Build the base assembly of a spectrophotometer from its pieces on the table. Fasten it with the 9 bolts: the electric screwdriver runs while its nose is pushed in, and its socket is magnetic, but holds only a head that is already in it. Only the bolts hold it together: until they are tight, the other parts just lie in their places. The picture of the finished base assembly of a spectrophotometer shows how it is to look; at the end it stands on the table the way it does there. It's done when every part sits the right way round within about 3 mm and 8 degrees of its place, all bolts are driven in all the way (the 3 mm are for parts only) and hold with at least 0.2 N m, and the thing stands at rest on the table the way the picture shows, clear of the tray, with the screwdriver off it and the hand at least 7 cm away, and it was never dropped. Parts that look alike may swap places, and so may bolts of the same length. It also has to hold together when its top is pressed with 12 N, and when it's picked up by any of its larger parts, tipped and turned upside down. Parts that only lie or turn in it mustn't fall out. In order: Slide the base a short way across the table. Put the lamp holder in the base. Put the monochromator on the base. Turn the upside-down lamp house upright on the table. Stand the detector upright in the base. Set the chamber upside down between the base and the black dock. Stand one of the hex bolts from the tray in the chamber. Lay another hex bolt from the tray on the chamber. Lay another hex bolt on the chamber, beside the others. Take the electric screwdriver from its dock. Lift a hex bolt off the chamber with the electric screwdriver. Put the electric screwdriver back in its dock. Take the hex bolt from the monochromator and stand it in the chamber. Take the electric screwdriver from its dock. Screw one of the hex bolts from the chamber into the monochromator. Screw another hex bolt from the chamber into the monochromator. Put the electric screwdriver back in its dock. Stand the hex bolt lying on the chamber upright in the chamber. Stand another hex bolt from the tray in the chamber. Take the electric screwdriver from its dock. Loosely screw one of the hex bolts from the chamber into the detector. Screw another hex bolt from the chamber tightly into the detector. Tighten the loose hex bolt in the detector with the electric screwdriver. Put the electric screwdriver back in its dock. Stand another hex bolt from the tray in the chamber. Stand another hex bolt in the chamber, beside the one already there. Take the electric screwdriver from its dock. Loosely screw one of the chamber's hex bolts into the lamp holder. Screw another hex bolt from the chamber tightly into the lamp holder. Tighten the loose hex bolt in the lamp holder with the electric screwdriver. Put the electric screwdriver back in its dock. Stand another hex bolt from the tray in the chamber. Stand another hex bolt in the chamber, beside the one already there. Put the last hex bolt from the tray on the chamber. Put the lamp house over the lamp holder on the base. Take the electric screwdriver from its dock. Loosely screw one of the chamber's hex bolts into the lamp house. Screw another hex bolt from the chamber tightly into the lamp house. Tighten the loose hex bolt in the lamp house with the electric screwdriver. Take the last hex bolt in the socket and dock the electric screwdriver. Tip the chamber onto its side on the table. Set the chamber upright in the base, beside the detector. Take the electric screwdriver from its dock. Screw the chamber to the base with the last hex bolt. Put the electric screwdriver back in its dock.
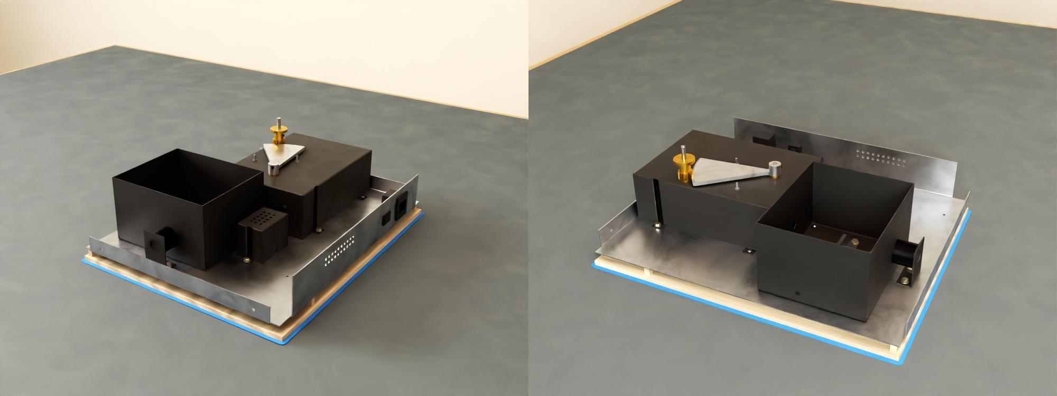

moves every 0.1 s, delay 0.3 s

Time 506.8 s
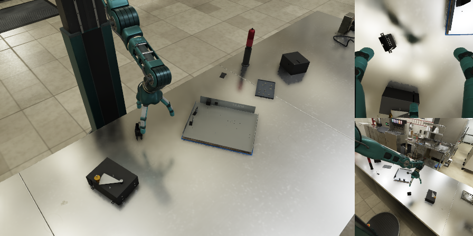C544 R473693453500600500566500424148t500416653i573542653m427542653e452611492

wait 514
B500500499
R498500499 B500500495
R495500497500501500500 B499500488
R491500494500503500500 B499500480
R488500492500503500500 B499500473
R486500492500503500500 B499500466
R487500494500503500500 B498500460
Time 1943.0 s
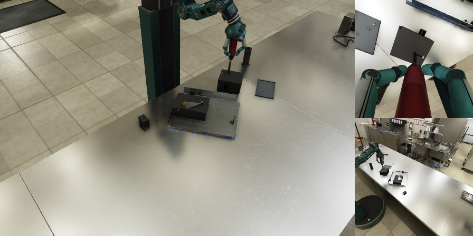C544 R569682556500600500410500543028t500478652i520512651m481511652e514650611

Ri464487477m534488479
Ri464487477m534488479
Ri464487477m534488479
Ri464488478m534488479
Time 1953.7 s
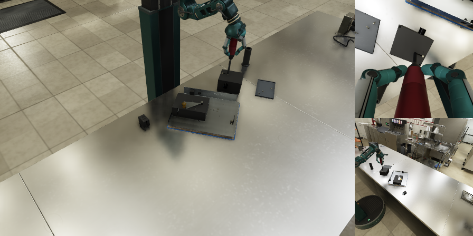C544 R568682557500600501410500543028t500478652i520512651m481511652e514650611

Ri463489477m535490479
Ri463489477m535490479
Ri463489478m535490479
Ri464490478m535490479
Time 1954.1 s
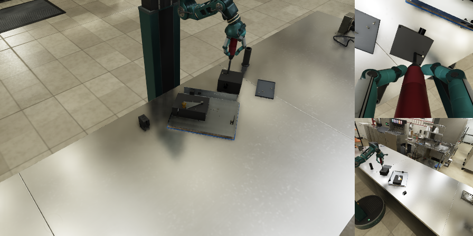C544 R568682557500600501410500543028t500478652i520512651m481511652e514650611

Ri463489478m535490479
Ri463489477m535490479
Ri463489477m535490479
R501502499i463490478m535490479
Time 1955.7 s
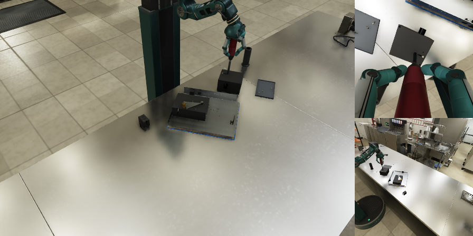C544 R568683557500600501410500543028t500478652i520512651m481511652e514650611

R498500500i463490477m535490479
R497499501i463489477m536490479
R497499501i462489476m536490478
R497498501i462489476m536489478
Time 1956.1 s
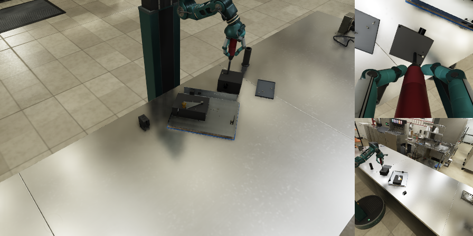C544 R568682557501600500410500543028t500478652i520512651m481511652e513650612

R498495500i462489476m536489478
R501491499i463489477m536489478
R502488499i463489477m536489478
R505487498i462489476m536489478
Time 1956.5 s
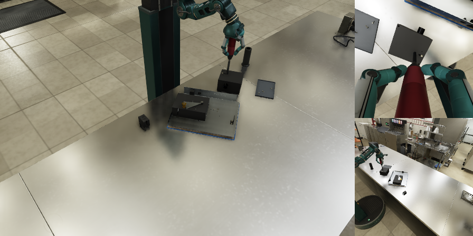C544 R567682558501600500410501543028t500478652i520512652m481511652e513650612

R511487497i462489476m536489478
R512488496i462489476m536489478
R507493498i463489477m536490478
Ri463489477m536490478
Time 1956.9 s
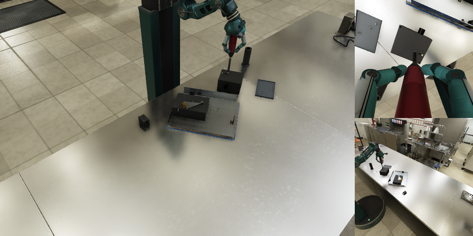C544 R569677557501600500410501543028t500478652i520512652m481511652e515650609

Ri462489477m536489478
Ri462489476m536489478
Ri462489476m536489478
Ri462489477m536490478
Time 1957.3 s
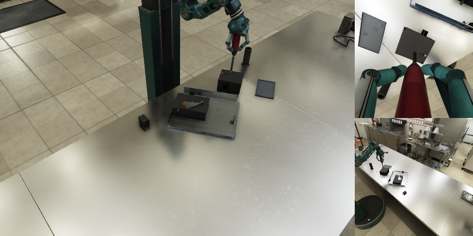C544 R571675556501600500410501543028t500478652i520512652m481511652e517650608

Ri463489477m536490478
Ri462489477m536490478
Ri462489476m536489478
Ri462489476m536489478
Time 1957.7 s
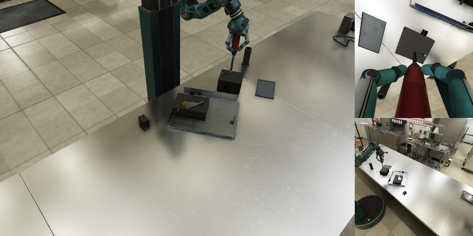C544 R571675556501600500410501543028t500478652i520512652m481511652e517650608

Ri462489477m536490478
Ri463489477m536490478
Ri462489477m536490478
Ri462489476m536490478
Ri462489476m536490478
Ri462489477m536490478
Ri462489477m536490478
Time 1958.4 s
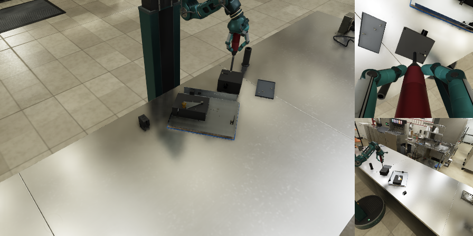C544 R571675556501600500410501543028t500478652i520512652m481511652e517650608

Ri462489477m536490478
Ri462489477m536490478
Ri462489477m536490478
Ri462489477m536490478
Ri462489476m536490478
Ri462489476m536490478
Ri462489477m536490478
Ri462490477m536490478
Ri462489477m536490478
Ri462489476m536490478
Ri462489476m536490478
Ri462489477m536490478
Ri462490477m536490478
Ri462490477m536490478
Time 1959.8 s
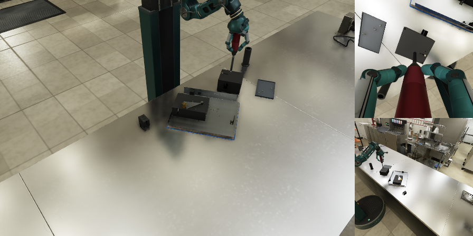C544 R571675556501600500410501543028t500478652i520512652m481511652e517650608

Ri462489476m536490478
Ri462489476m536490478
Ri462489476m536490478
Ri462490477m536490478
Ri462490477m536490478
Ri462490477m536490478
Ri462489476m536490478
Ri462489476m536490478
Ri462490477m536490478
Ri462490477m536490478
Ri462490477m536490478
Ri462490476m536490478
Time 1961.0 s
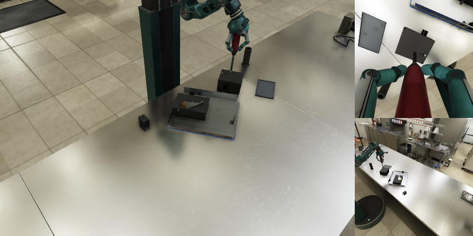C544 R571675556501600500410501543028t500478652i520512651m481511652e517650608

Ri462490476m536490478
Ri462490476m536490478
Ri462490477m536490478
Ri462490477m536490478
Ri462490476m536490478
Ri462490476m536490478
Ri462490476m536490478
Ri462490477m536490478
Ri462490477m536490478
Ri462490477m536490478
Ri462490476m536490478
Ri462490476m536490478
Ri462490477m536490478
Ri462490477m536490478
Ri462490477m536490478
Ri462490476m536490478
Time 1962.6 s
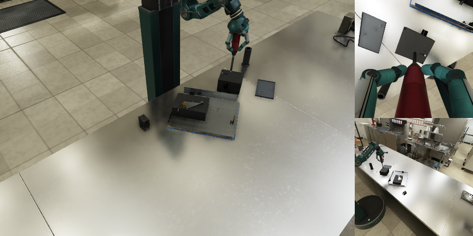C544 R571675556501600500410501543028t500478652i520512652m481511652e517650608

Ri462490476m536490478
Ri462490477m536490478
Ri462490477m536490478
Ri462490477m536490478
Ri462490476m536490478
Ri462490476m536490478
Ri462490477m536490478
Ri462490477m536490478
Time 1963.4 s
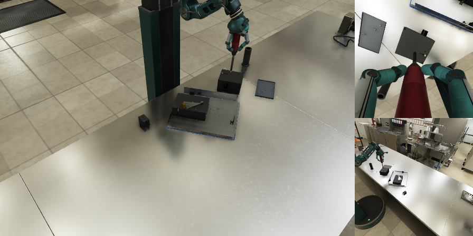C544 R571675556501600500410501543028t500478652i520512652m481511652e517650608

Ri462490477m536490478
Ri462490476m536490478
Ri462490476m536490478
R497498494500502500500i462490477m536490478
R493497484500504500500i462490477m536490478
R489496472500507500500i462490477m536490478
R486496462500510500500i462490477m536490478
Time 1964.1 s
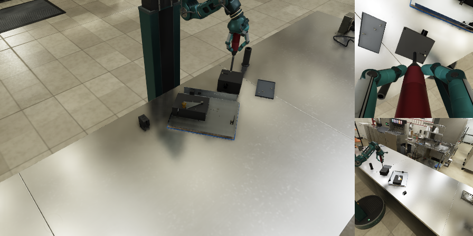C544 R571675556501600500410501543028t500478652i520512651m481511652e517650607

R484497455500512500500i462490477m536490478
R483498452500513501500i462490476m536490478
R482498451500513501500i462490476m536490478
R482498451499512500500i462490476m536490478
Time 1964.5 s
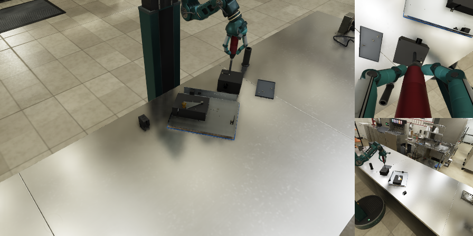C544 R566674543501600501416501554028t500478652i520512652m481511652e519648600

R482499451499512500500i462490477m536490478
R482499451499513500500i462490476m536490478
R482501453499513500500i462490476m536490478
R483504455499512500500i462490476m536490478
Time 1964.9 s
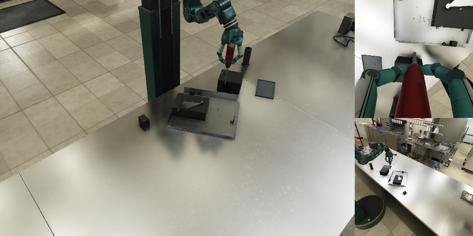C544 R557674522501600501427500568028t500478652i520512651m481511652e521644587

R487511466499509500500i462490476m536490478
R493520481499505500500i462490476m536490478
R497522493i462490476m536490478
R500517499i461490476m536490478
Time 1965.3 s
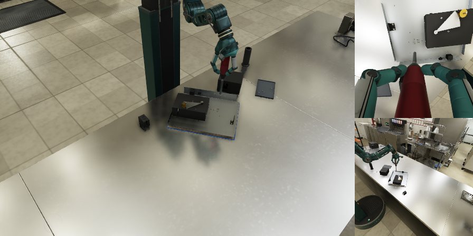C544 R549676502501600501441500581028t500478652i520512651m481511652e520638575

R500513501i462490476m536490478
R500513501i462490476m536490478
R500509501i462490476m536490478
Ri462490476m536490478
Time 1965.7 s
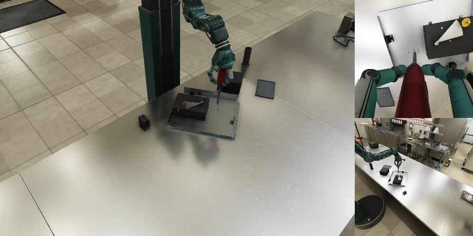C544 R548685498501600501443500582028t500478652i520512651m481511652e520639576

R500499500i462490476m536490478
Ri462490476m536490478
Ri462490476m536490478
Ri462490476m536490478
